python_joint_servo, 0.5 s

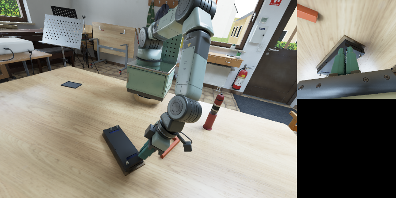R joints -44 64 -18 86 -13 39 121, 490 165 56, 13 -40 -91, 97 25 3, 8. Camera 804 250 458, -84 -25 -49, -35 93 12
arm.servo_j([-0.761, 1.120, -0.316, 1.505, -0.220, 0.676, 2.111])
arm.gripper.move(0.008)

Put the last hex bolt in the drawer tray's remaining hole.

arm.servo_j([-0.759, 1.136, -0.315, 1.494, -0.217, 0.672, 2.113])
arm.gripper.move(0.000)
